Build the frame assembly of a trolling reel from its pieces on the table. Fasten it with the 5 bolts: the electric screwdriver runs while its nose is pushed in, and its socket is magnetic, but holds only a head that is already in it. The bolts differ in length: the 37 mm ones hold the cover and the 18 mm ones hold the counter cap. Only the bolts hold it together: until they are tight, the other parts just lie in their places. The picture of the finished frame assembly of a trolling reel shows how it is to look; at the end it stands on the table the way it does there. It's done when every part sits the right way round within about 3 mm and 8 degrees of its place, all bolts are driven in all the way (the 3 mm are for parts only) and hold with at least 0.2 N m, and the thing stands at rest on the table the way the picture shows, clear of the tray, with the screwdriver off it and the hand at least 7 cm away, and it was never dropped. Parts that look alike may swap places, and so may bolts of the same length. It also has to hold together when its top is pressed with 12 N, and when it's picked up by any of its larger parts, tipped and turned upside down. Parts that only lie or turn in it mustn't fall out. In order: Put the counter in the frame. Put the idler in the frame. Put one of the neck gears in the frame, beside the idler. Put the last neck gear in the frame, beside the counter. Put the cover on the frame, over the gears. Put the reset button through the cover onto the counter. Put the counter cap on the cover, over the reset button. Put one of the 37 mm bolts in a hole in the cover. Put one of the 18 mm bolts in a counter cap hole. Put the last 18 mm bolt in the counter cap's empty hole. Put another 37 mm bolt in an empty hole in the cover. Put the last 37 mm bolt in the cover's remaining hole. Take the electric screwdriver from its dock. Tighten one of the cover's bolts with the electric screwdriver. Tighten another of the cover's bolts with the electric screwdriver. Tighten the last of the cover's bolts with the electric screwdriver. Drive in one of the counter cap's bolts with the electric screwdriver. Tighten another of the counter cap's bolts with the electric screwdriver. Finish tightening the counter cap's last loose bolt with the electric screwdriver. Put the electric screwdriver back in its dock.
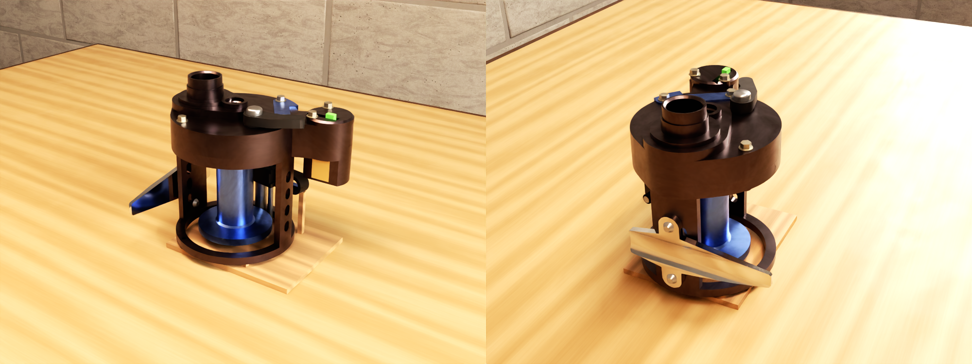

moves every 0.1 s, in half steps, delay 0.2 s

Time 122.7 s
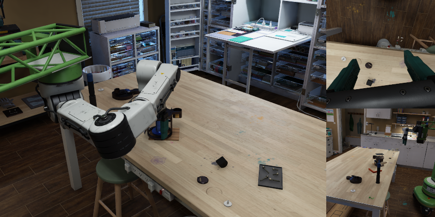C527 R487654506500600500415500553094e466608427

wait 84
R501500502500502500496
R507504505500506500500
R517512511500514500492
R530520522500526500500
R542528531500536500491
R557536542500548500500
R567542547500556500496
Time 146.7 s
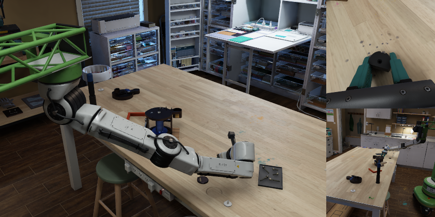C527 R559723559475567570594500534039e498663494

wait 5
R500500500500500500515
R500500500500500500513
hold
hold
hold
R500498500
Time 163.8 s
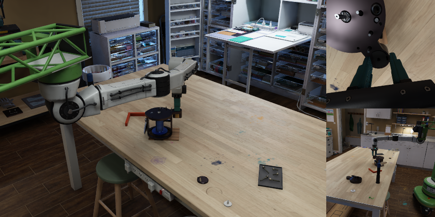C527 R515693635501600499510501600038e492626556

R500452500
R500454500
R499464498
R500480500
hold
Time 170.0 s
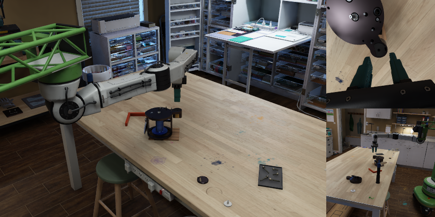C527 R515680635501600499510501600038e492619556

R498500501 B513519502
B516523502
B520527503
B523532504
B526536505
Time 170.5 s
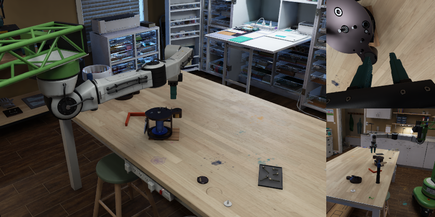C527 R509680645501600499509501600038e488620566

B529540505
B531543505
B533546505
B534549506
B536551506
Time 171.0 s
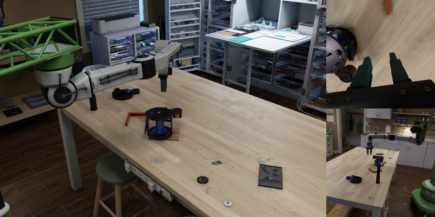C527 R496680671501600499507501600038e476620591

B537552506
B538553506
B538553506
B538553506
B537552506
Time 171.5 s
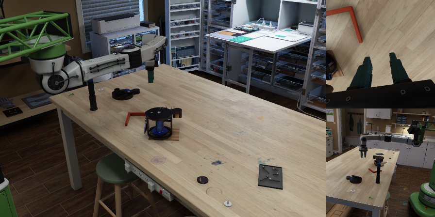C527 R477680705501600499505501600038e459620625

B536551506
B535550506
B534548506
B532545505
B530541505
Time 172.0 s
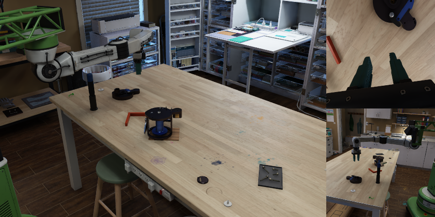C527 R458680740501600499503501600038e441619659

B527538505
B524534504
B521530503
B518525503
B515521503
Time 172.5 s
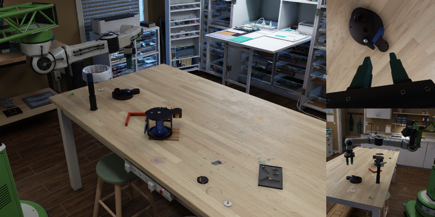C527 R442680766501600499501501600038e427620685

B512516502
B508510501
B504505501
hold
hold
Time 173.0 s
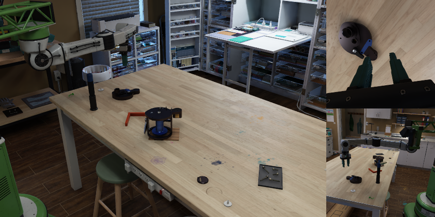C527 R434681779501600499500501600038e420619698

hold
hold
hold
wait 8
R491504500500494500500
R481508499500486500503
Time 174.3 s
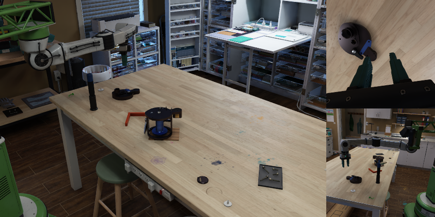C527 R434680779501600499500501600038e419620698

R466518501500474500500
R453528501500464500500
R434538500500454500500
R422542500500444500494
R413548500499436503500
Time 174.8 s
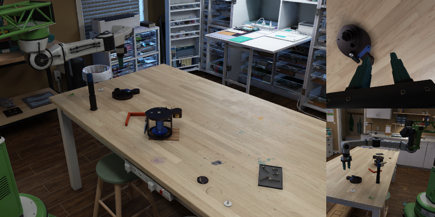C527 R426685780501600499479501598041e420621698

R409554500499434503493
R409554500500436500500
R411552501500438500500
R421550502501444502500
R435552502501452502500
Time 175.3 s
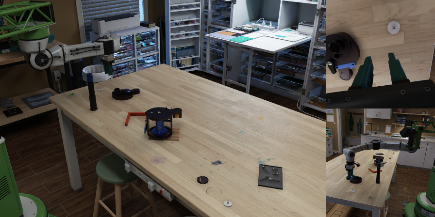C527 R403699780501600500430501571034e419628699

R453546501500464500500
R464540501500474500500
R480530502500486500500
R492522502
R498512501
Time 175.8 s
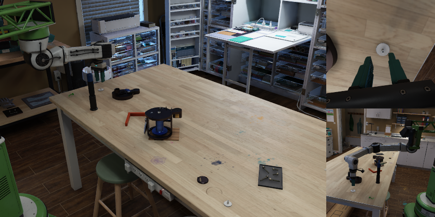C527 R389711780500600500409500542034e414634703

hold
hold
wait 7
R501504502500500500492
R500514504
R501526506
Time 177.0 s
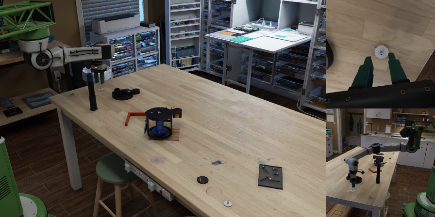C527 R389713780500600500409500542034e413636704

R502538508
R502542508500498500492
R500536504500498500492
R501524502
R500518500
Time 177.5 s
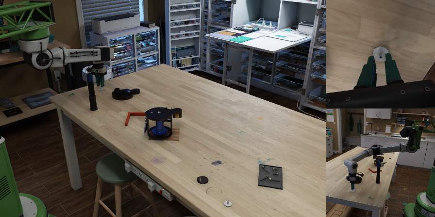C527 R389720782500600500409500541020e410640705

R500512500
R499508498
R499504498
R500504500
R500502500
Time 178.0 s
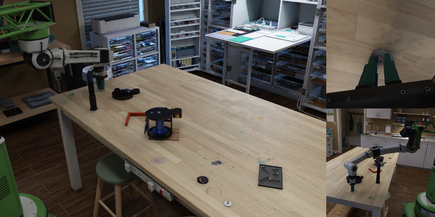C527 R389725782500600500409500541018e409643706

R500500500500500500492
hold
hold
hold
R499500498500500500496
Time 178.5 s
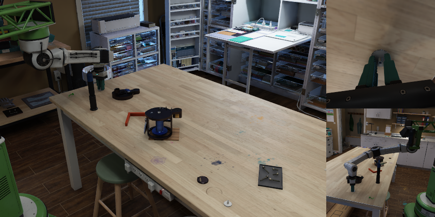C527 R389726782500600500409500541018e409643706

hold
R500500500500500500497
R500500500
hold
hold
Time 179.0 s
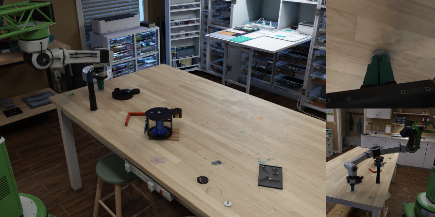C527 R389725782500600500409500541007e409643706

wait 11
R500498500
R500494500
R499486498
R503476494500502500500
R512468484500506500500
R521462468500508500500
R530462451500510500500
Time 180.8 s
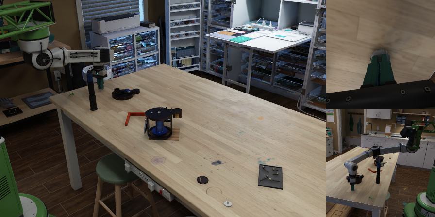C527 R390722781500600500409500542007e410642705

R543466437500514500500
R551470426501518502500
R557470416499520503500
R558470411498520501500
R560472410498520501500e551484406
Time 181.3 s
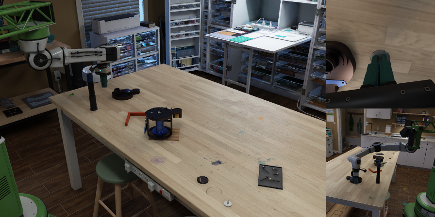C527 R400713766500600501415500553007e423635692

R563472411500520500500
R564472412500520500500
R562472413498520501500
R563474415498522501500
R563474415498522501500
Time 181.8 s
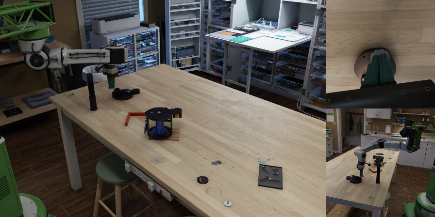C527 R416706743500600501426499567007e436630667

R562472413500520500500
R561472412500520500500
R561472412498520501500
R559472413498520501500e497484408
R558472411499520498500
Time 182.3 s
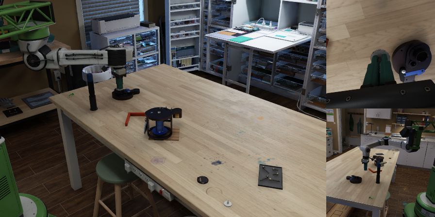C527 R432699721500600501440499580007e440624642

R558474411499522498500
R560476414500522500500
R564472417500520500500
R565470416498520501500
R565470414498520501500
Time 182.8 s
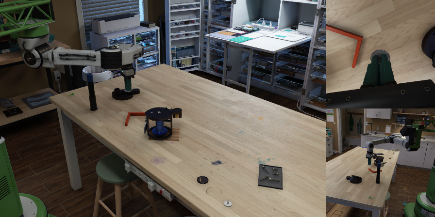C527 R447692698500600501456499590007e438620619

R563472411500522500500
R563474411500522500500e473492439
R562472413500520500500
R559472417500520500500
R559472413499520498500
